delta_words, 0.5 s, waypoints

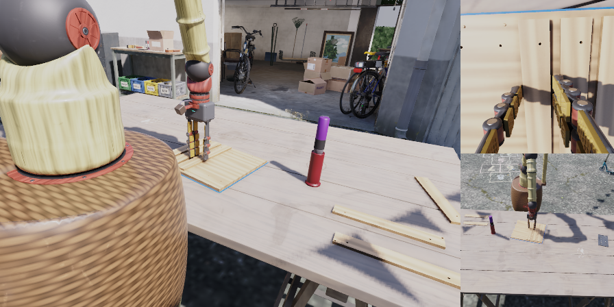R -90 396 883, 0 100 0, -79 0 62, 41. Base. Camera 437, 2 41 91, 100 -4 0

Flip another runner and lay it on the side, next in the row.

R right 1 up 24 B500500500
